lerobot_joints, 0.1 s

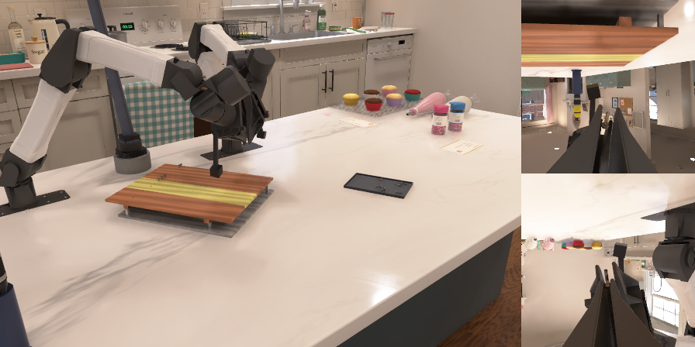R joints 47 35 73 37 29 -65, 320 164 890, -45 80 -41, -81 -55 -20, 6. L joints 6 -41 152 15 51 -37, 308 186 878, 57 -69 -45, 82 54 21, 12. Camera 1176 -420 1209, -75 55 -37, 60 80 -3
{"right_j1.pos": 46.7, "right_j2.pos": 35.2, "right_j3.pos": 73.4, "right_j4.pos": 37.2, "right_j5.pos": 29.4, "right_j6.pos": -64.9, "right_grip.pos": 8, "left_j1.pos": 6.3, "left_j2.pos": -41.3, "left_j3.pos": 151.6, "left_j4.pos": 14.5, "left_j5.pos": 51.1, "left_j6.pos": -36.9, "left_grip.pos": 16}

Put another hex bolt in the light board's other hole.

{"right_j1.pos": 46.5, "right_j2.pos": 35.0, "right_j3.pos": 73.0, "right_j4.pos": 38.7, "right_j5.pos": 29.4, "right_j6.pos": -65.3, "right_grip.pos": 0, "left_j1.pos": 5.0, "left_j2.pos": -41.5, "left_j3.pos": 150.8, "left_j4.pos": 16.8, "left_j5.pos": 50.5, "left_j6.pos": -37.6, "left_grip.pos": 16}
